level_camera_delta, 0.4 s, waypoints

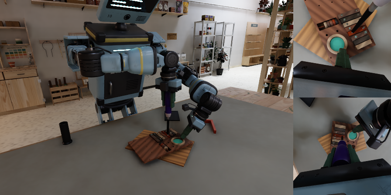R 93 274 723, 2 100 2, 79 0 -61, 34. L 162 429 693, -53 84 6, 12 1 99, 0. Base. Camera 472, -1 31 95, 100 3 0

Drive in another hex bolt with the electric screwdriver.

R501500499500500500486 L500509502501500499501 B500500500
